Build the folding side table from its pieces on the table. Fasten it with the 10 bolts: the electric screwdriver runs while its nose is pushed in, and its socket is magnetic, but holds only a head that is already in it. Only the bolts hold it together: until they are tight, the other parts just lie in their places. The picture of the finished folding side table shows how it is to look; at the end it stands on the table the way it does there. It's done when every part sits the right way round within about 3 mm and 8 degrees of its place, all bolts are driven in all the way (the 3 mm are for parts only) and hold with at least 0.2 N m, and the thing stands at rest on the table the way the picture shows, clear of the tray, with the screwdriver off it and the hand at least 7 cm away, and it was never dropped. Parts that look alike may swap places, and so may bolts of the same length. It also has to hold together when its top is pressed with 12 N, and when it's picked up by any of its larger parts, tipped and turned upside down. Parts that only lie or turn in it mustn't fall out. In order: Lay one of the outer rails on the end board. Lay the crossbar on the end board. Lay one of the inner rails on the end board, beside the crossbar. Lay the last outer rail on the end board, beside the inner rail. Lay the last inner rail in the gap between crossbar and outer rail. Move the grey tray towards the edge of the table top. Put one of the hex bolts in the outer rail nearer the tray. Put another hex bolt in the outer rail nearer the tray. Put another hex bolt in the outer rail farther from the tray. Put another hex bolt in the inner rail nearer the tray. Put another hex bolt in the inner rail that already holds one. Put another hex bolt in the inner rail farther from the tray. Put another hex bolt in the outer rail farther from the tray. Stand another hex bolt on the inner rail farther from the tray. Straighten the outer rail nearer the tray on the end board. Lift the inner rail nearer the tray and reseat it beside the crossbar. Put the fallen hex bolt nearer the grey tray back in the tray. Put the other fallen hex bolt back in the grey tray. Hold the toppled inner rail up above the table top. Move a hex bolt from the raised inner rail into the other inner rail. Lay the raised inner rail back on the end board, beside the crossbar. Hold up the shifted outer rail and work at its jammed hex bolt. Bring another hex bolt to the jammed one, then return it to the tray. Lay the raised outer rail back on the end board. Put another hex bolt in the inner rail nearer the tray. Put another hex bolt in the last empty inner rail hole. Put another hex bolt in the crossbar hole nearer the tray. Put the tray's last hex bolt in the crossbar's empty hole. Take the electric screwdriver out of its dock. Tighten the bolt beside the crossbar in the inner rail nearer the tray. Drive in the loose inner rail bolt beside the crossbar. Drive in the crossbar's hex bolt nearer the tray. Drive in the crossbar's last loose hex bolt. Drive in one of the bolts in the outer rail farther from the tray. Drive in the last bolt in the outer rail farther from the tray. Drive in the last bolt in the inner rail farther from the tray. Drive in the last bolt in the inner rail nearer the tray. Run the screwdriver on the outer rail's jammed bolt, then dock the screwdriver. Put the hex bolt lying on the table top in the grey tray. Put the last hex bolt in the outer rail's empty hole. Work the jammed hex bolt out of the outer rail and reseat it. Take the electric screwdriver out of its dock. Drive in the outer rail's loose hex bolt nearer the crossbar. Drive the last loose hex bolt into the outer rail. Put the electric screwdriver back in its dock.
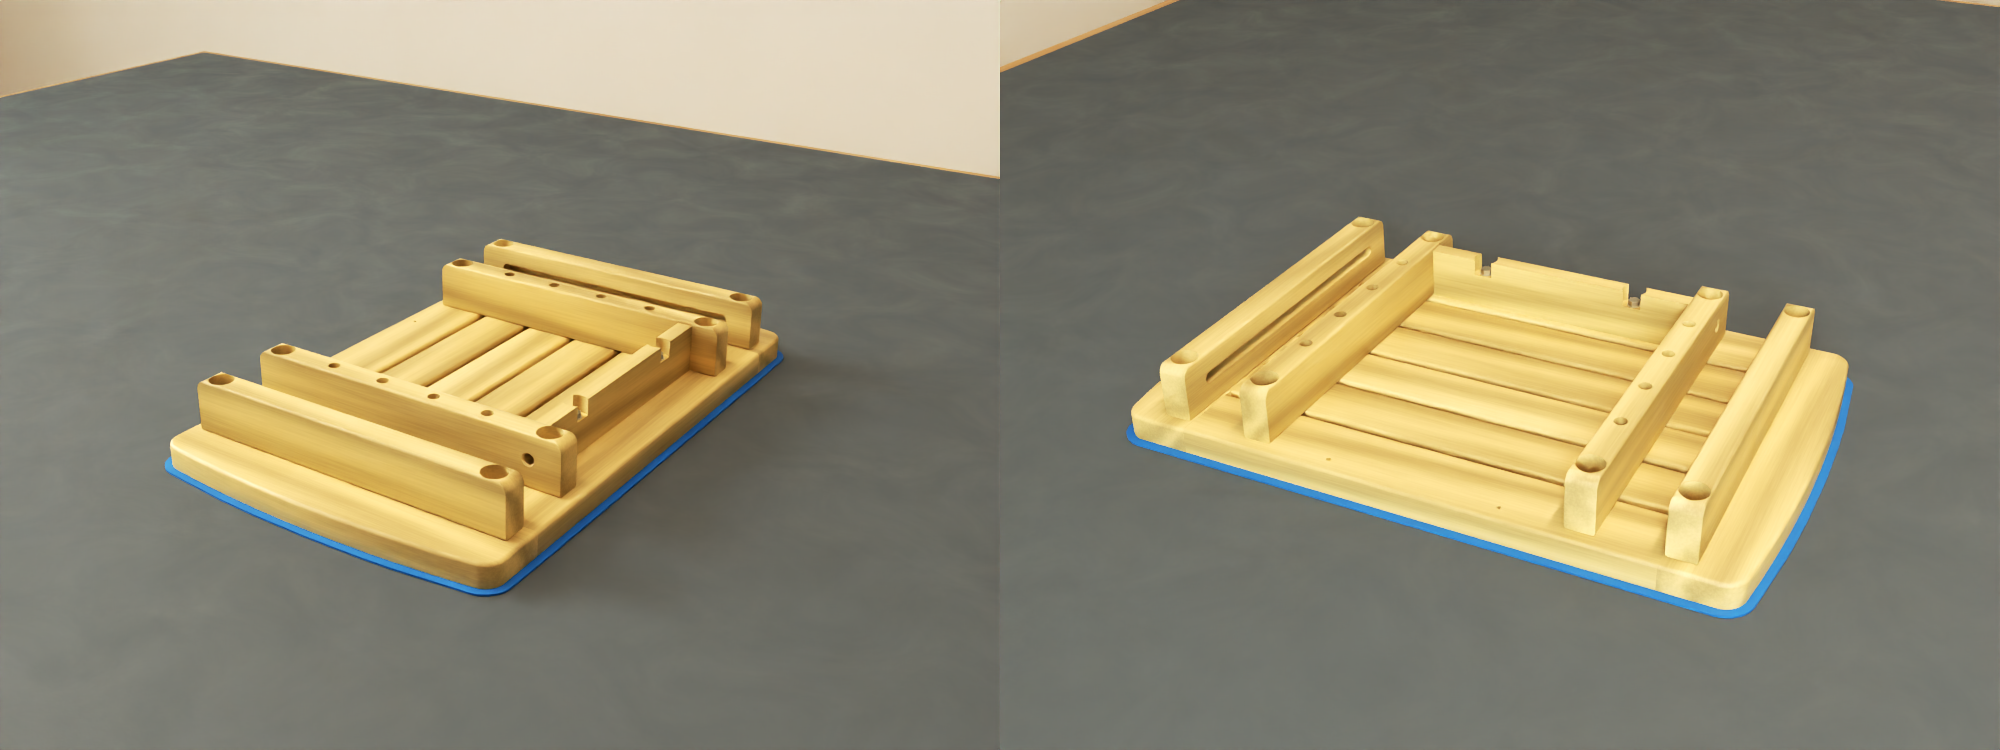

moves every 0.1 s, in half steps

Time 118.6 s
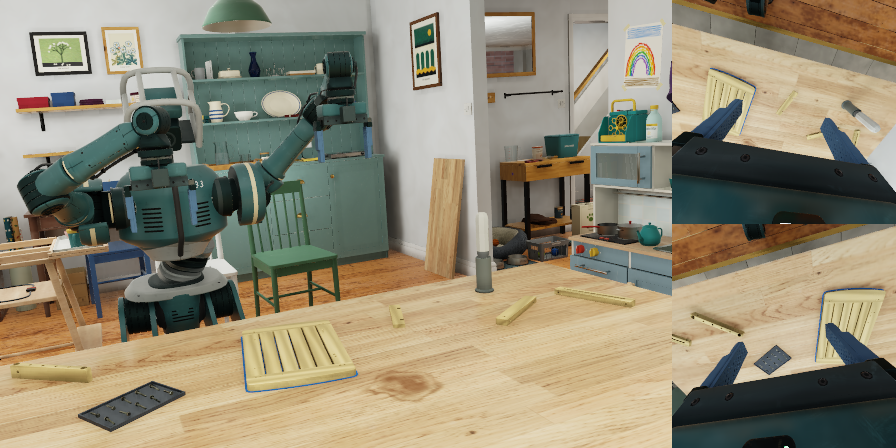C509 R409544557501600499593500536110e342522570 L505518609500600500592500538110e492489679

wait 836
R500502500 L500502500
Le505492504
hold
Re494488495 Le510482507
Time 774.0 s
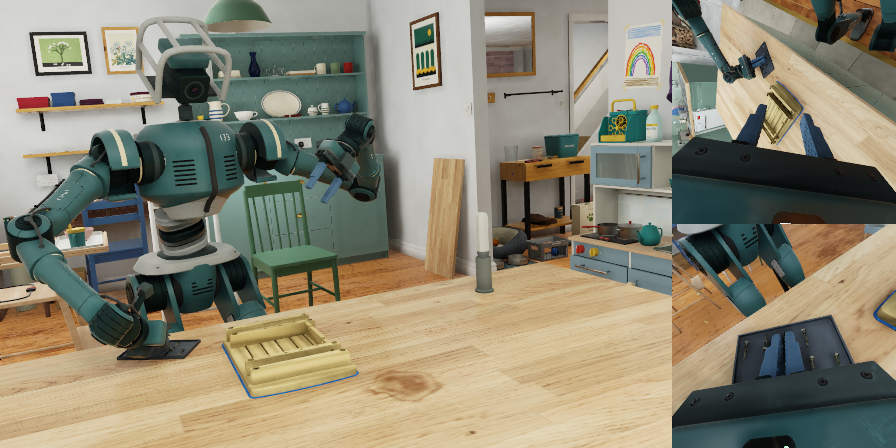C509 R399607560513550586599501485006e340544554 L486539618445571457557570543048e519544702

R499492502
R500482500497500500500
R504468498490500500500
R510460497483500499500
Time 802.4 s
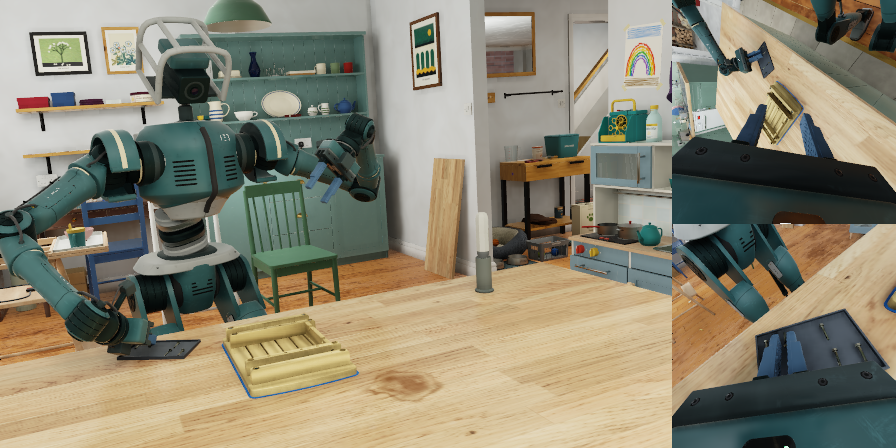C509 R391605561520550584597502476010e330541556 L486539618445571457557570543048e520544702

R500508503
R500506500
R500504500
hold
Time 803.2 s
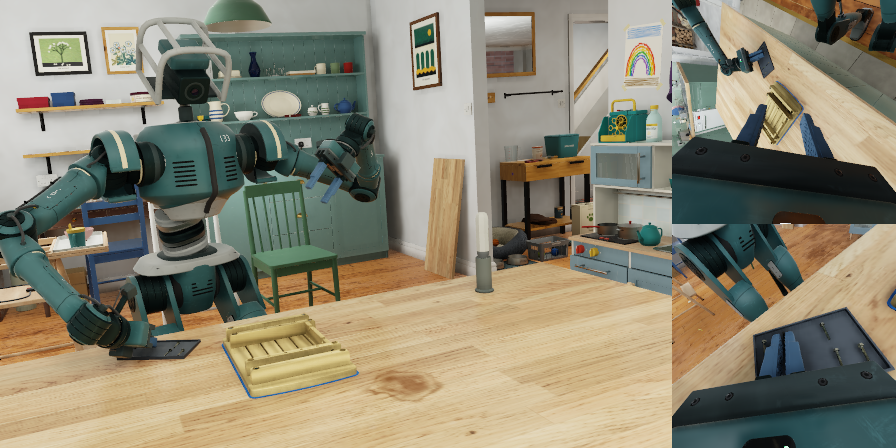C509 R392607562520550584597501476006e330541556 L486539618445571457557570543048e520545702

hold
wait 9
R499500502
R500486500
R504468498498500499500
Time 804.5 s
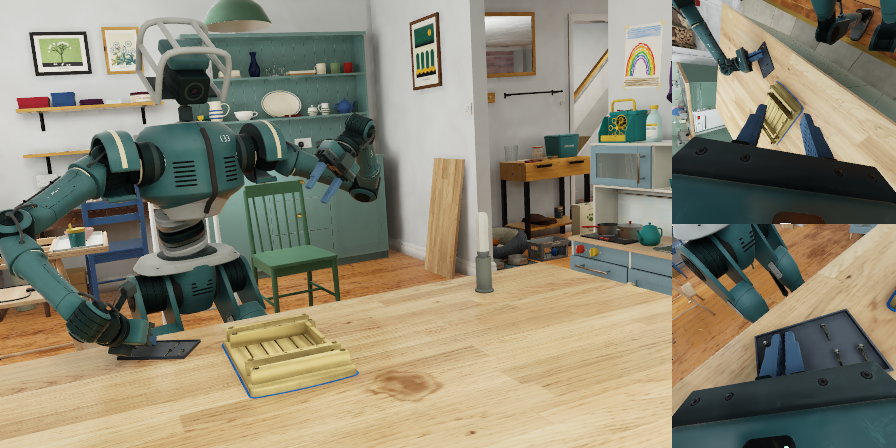C509 R392605562520550584597501476006e330541556 L486539618445571457557570543048e520545702

R526452489492498494500
R550446480483496489500
R576454470471494483500
R589466465461492478500
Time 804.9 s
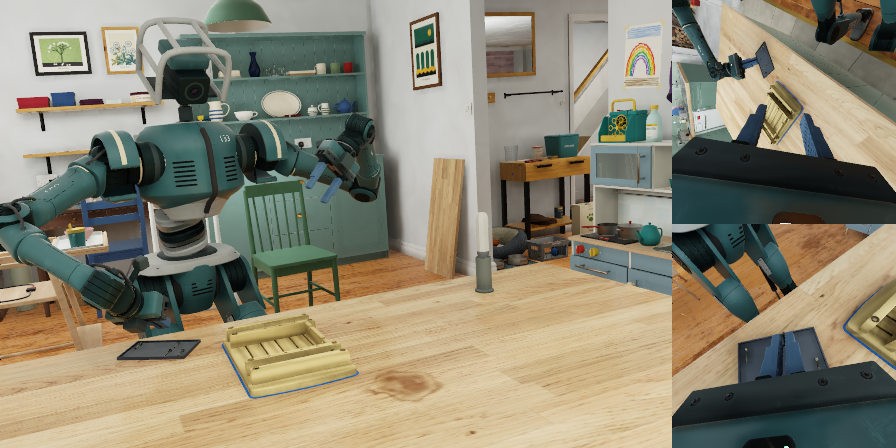C509 R404595557523561576597488480006e331537554 L486539618445571457557570543048e520545702

R596474463454490478500
R598480464451488478500
R597484461451486478500
R595486461450484480500e553484483
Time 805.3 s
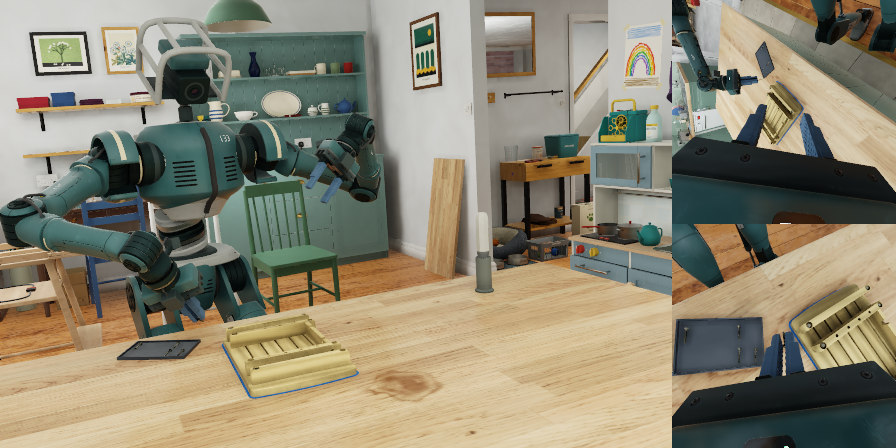C509 R425591549528580553595468498006e341535550 L486539618445571457557570543048e520545702

R594488459449484484500
R597490458448482486500
R594492459448480488500
R594494459448478493500
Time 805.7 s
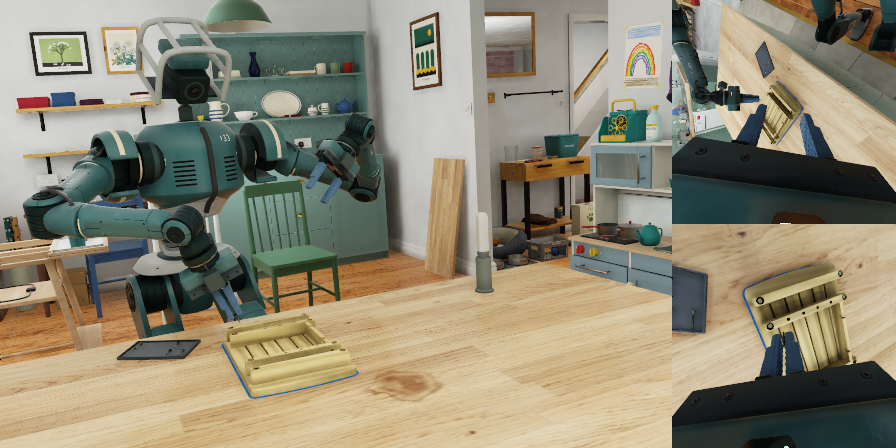C509 R446588540531592524589463525006e355531547 L486539618445571457557570543048e520544702

R597496458448478496500
R599496459447478497500
R596498460447478500500
R594500459448478503500
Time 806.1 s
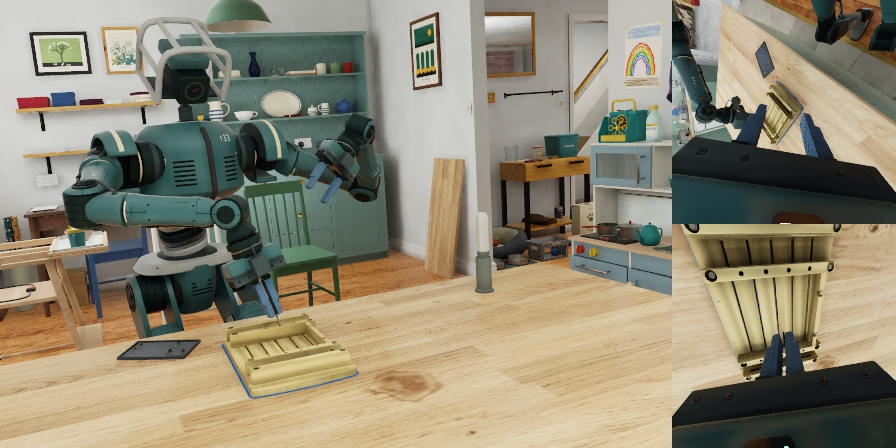C509 R467587532531595493582477552006e374528548 L486539618445571457557570543048e520544702

R593504460451480505500
R592510462457482507500
R585516467468486506500
R574524476479492504500
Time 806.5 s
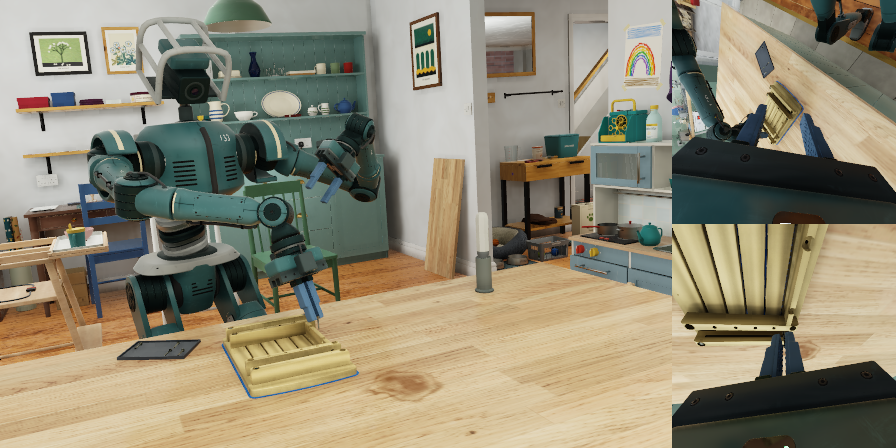C509 R487589525529591471575497566006e396527556 L486539618445571457557570543048e520544702

R549528485489496504500
R523528493496500502500
R506520495
hold
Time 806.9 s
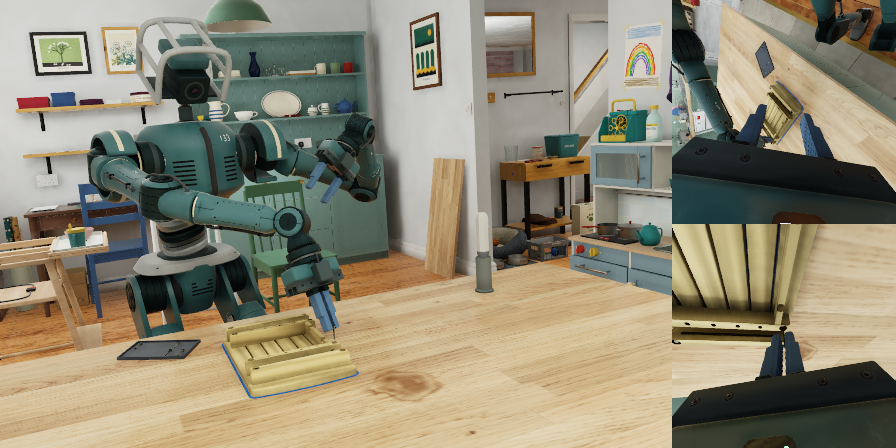C509 R492593523529590468575500566006e407529564 L486539618445571457557570543048e520544702

hold
R499502502
hold
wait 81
R502502501503500500500
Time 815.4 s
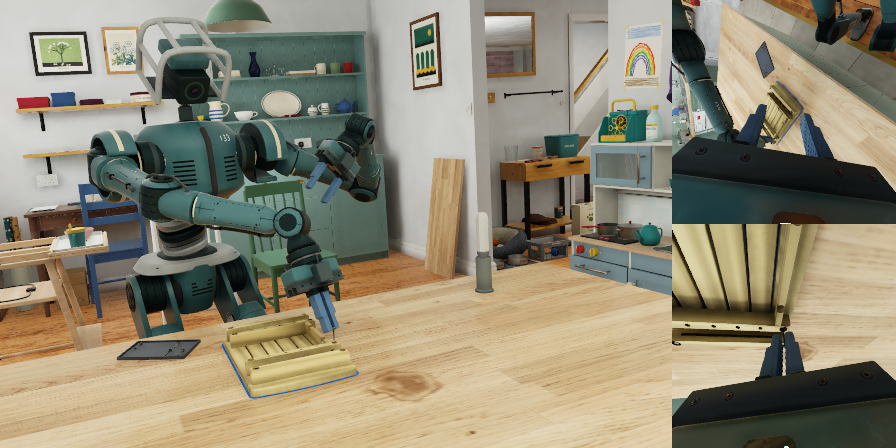C509 R492594523529590468575500566006e407529564 L486539618445571457557570543048e520544702

R502506501504500498500
R500510500
R500510497
R500508497
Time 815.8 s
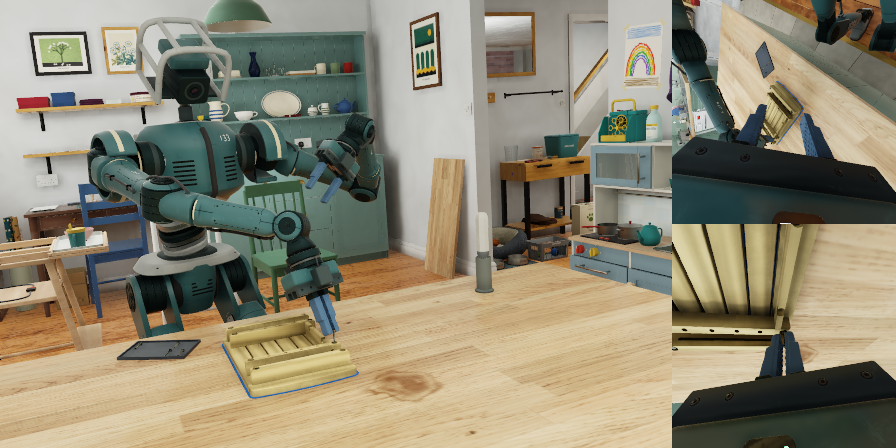C509 R492595523529591470575498566006e407530565 L486539618445571457557570543048e520544702

R500508500
R500508500
R500508500
R500506500
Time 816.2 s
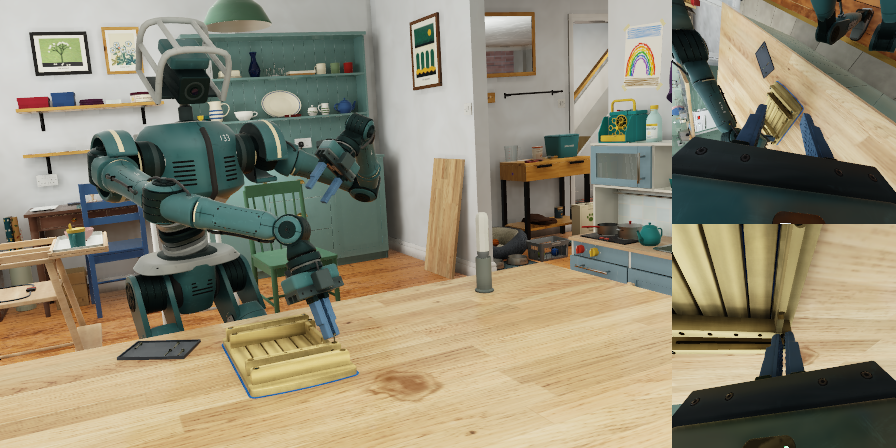C509 R492597523529591470575498566006e407531565 L486539618445571457557570543048e520544702

R500506500
R502504501
R500502503
R499504502
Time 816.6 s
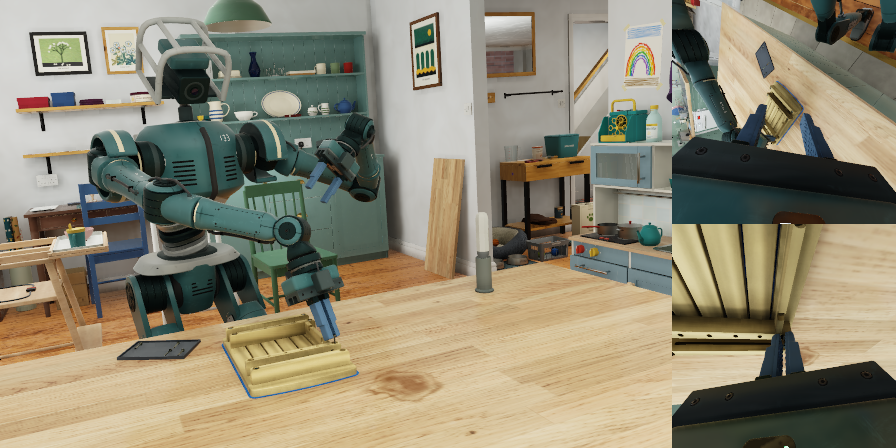C509 R492597523529591470575498566006e408532566 L486539618445571457557570543048e520544702

hold
hold
R501500498
R500502500
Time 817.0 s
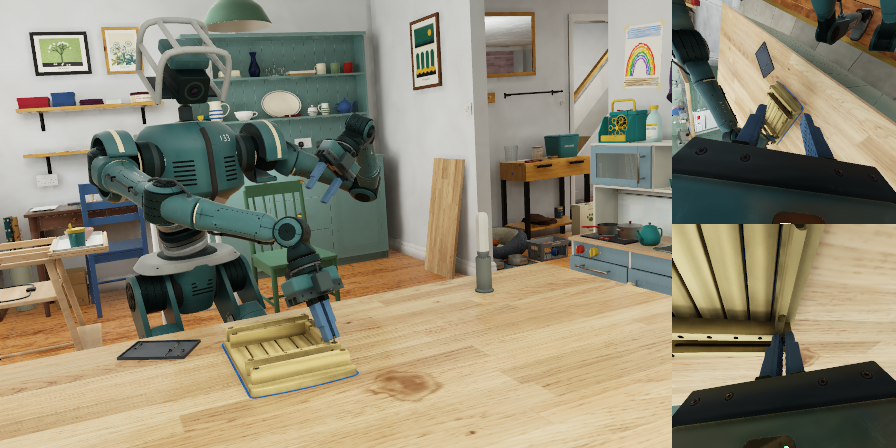C509 R492598523529591470575498566006e408532566 L486539618445571457557570543048e520544702

hold
R500502500
R500502500
hold
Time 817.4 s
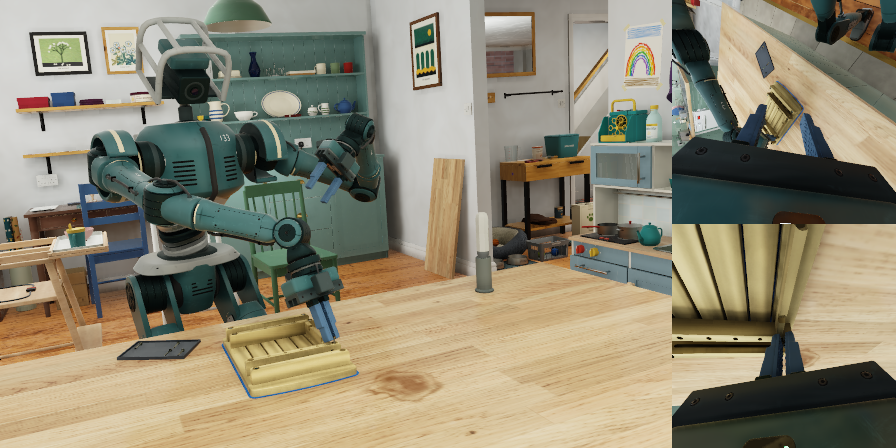C509 R492598523529591470575498566006e408532566 L486539618445571457557570543048e520544702

hold
hold
hold
hold
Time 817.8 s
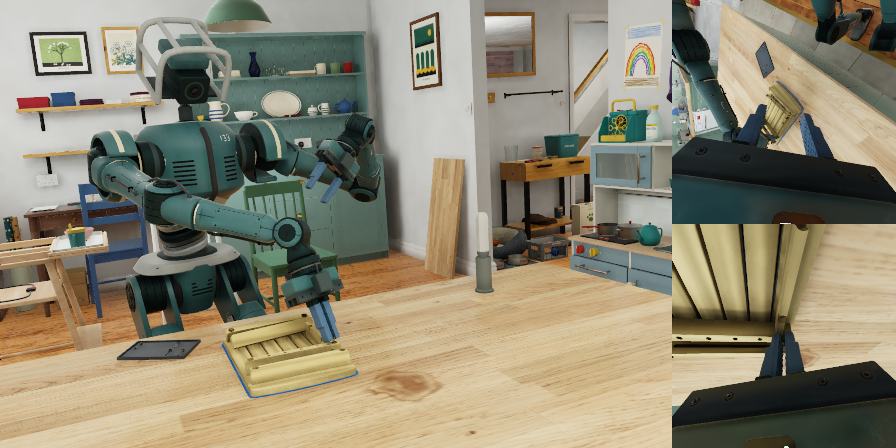C509 R492598523529591470575498566006e408532566 L486539618445571457557570543048e520544702

hold
hold
hold
R500502500500500500515
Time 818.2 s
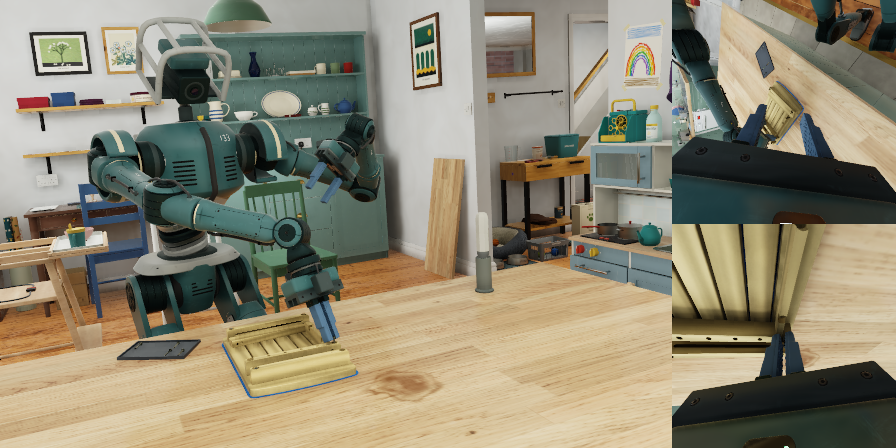C509 R492598523529591470575498566006e408532566 L486539618445571457557570543048e520544702

R500502500500500500504
hold
hold
hold
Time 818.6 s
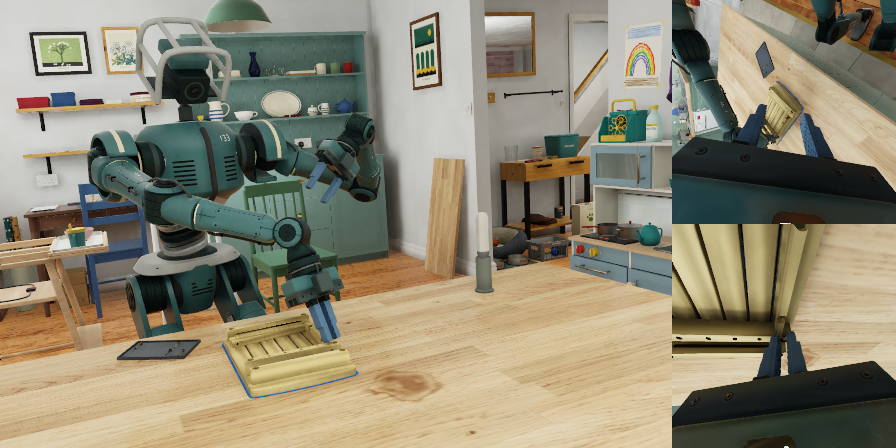C509 R492598523529591470575498566010e408532566 L486539618445571457557570543048e520544702

hold
hold
hold
hold
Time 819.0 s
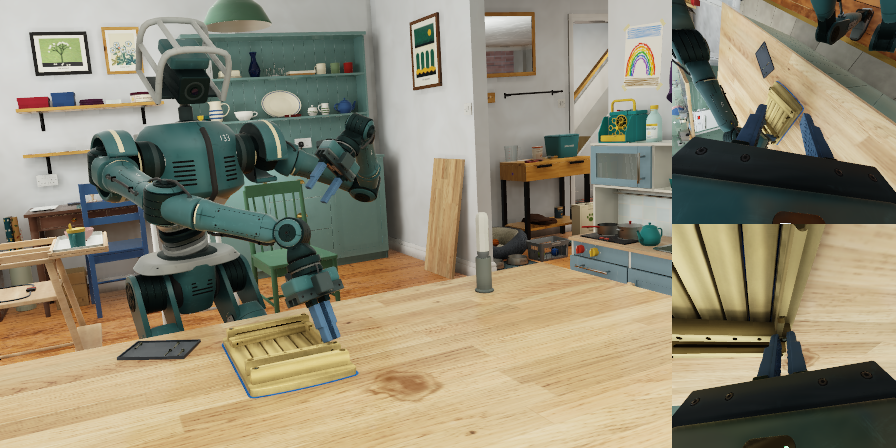C509 R492598523529591470575498566010e408532566 L486539618445571457557570543048e520544702

hold
hold
hold
hold
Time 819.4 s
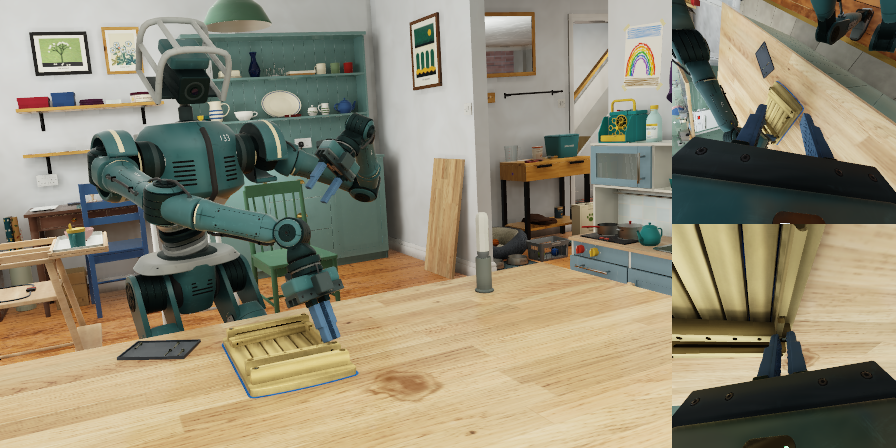C509 R492598523529591470575498566010e408532566 L486539618445571457557570543048e520544702

hold
hold
hold
hold
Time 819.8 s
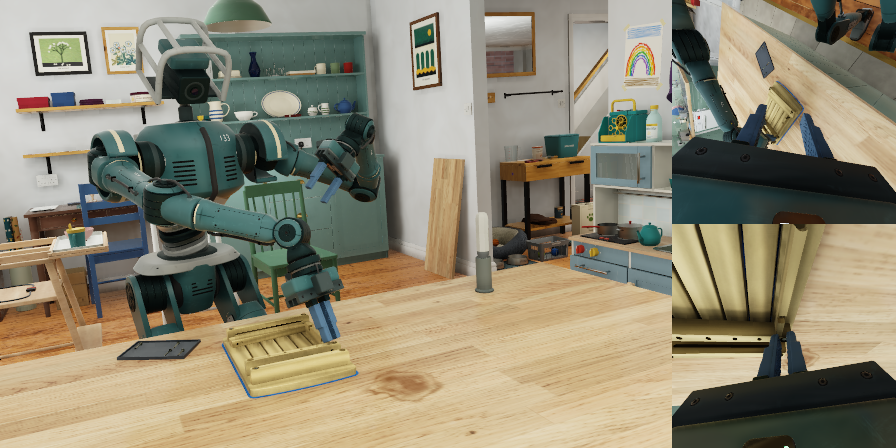C509 R492598523529591470575498566010e408532566 L486539618445571457557570543048e520544702

hold
hold
hold
hold
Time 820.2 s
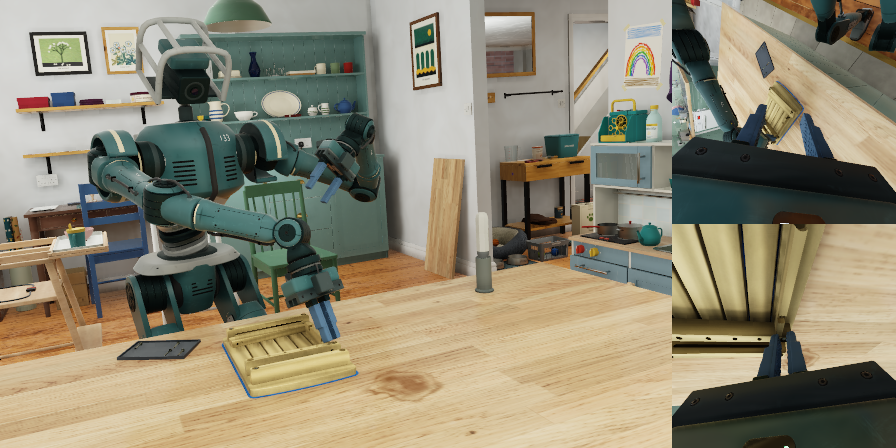C509 R492598523529591470575498566010e408532566 L486539618445571457557570543048e520544702

hold
hold
hold
hold
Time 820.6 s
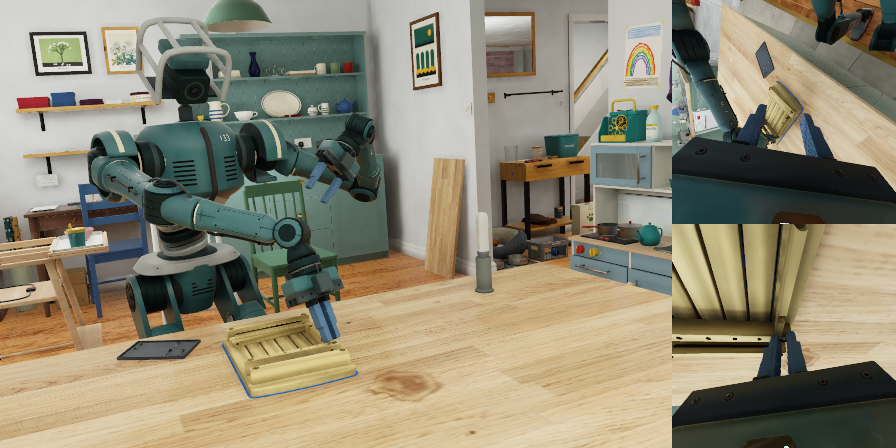C509 R492598523529591470575498566010e408532566 L486539618445571457557570543048e520544702

hold
hold
hold
hold
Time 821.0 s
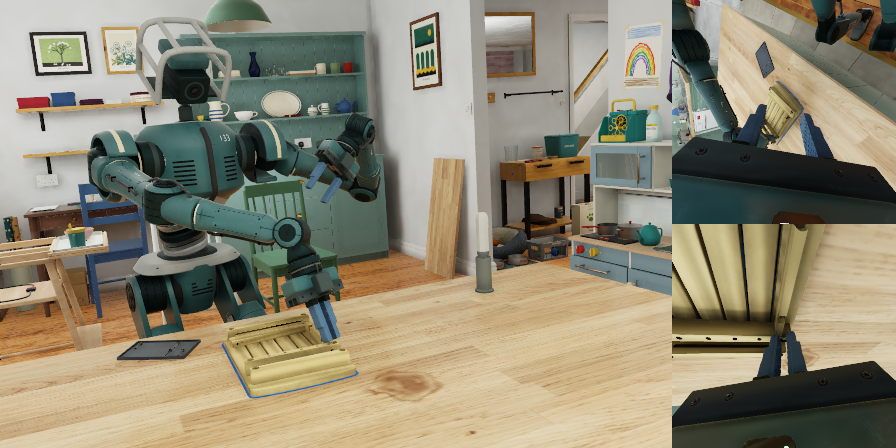C509 R492598523529591470575498566010e408532566 L486539618445571457557570543048e520544702

hold
hold
hold
hold
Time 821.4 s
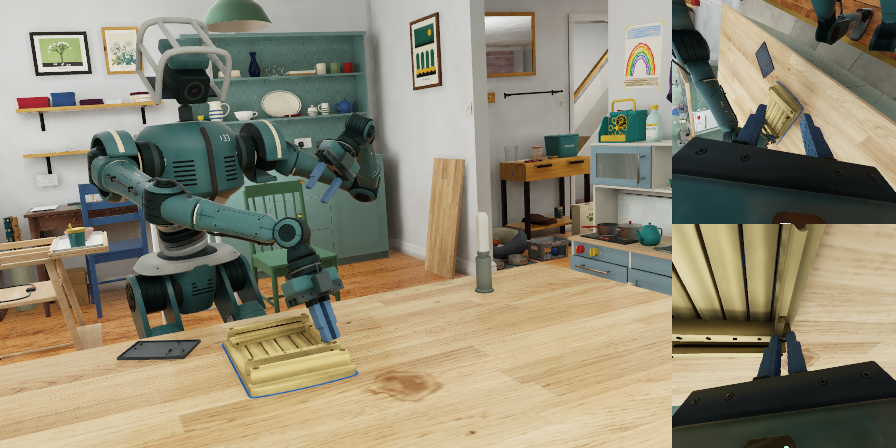C509 R492598523529591470575498566010e408532566 L486539618445571457557570543048e520544702

hold
hold
hold
hold
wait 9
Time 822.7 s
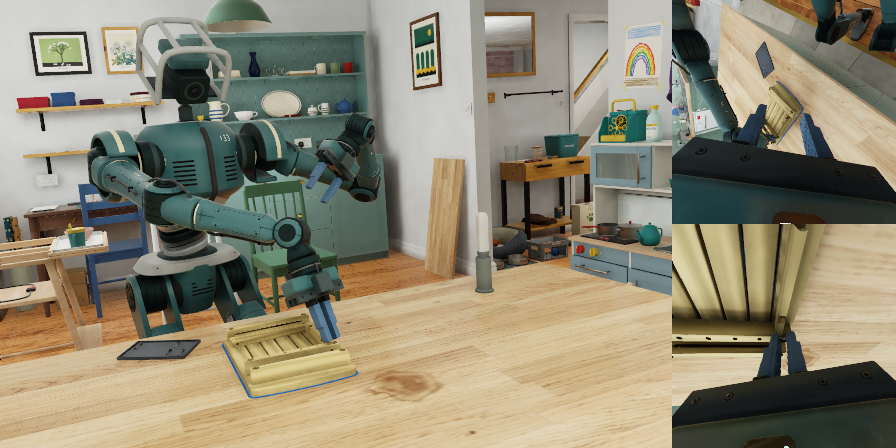C509 R492598523529591470575498566010e408532566 L486539618445571457557570543048e520544702

hold
hold
hold
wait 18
L500500500500500500463
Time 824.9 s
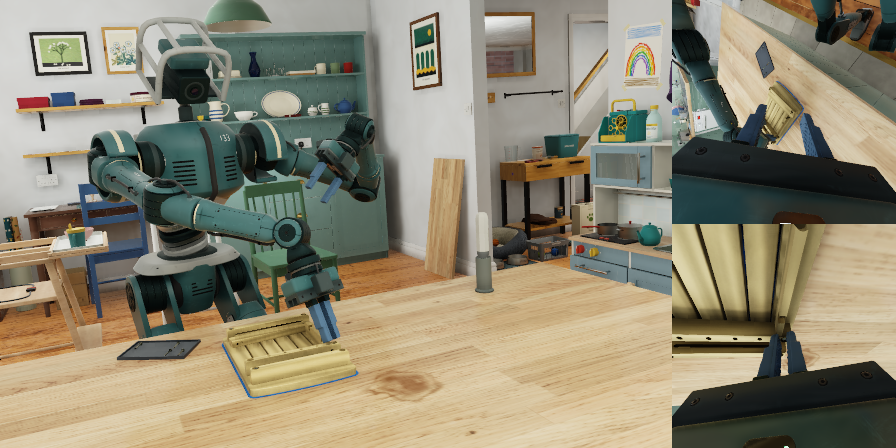C509 R492598523529591470575498566010e408532566 L486539618445571457557570543048e520544702

R500490500 L500500500504500495500
R500472500 L503502500508500489500
R494448505503498500500 L503502500508500489500
R483428512507496498500 L502502501505500494500
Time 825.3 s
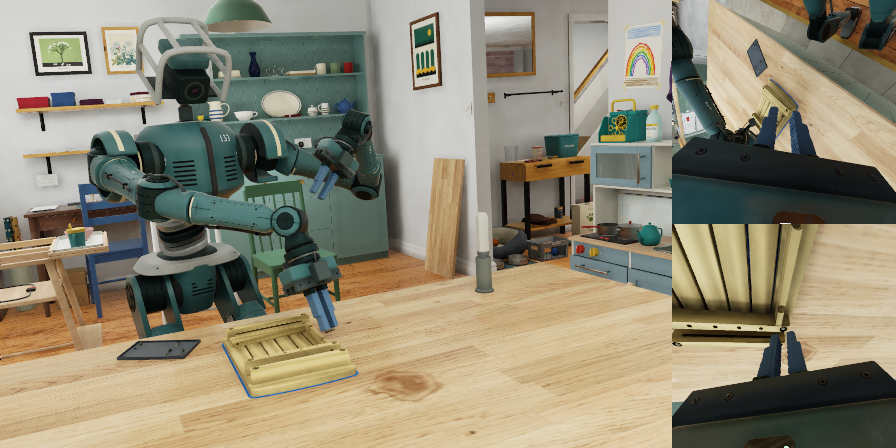C509 R490591524530591471574497567010e405529563 L487539618449576460561565546014e521543699

R466422522511496496500 L500500500
R445428533515494494500
R430436540519492492500
R425438543522490491500
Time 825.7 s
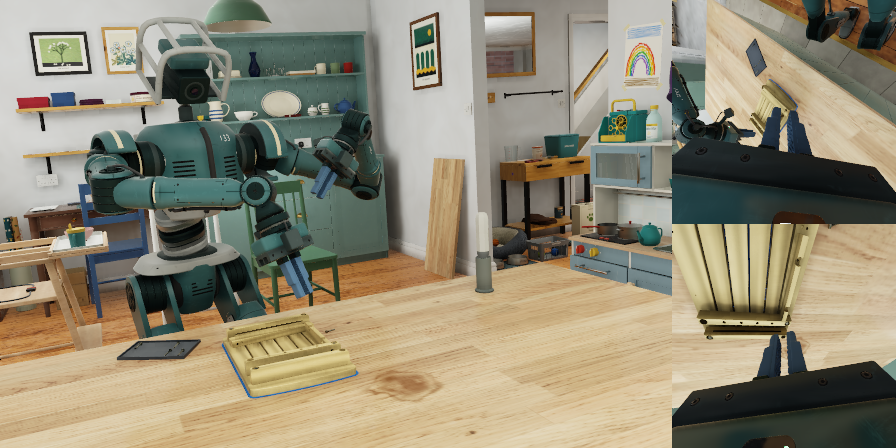C509 R478576531536592483571485569010e387522551 L486539618449577461561564546011e521543699

R425440546522490491500
R427442550522490491500
R424446550522490491500
R422450549520490493500
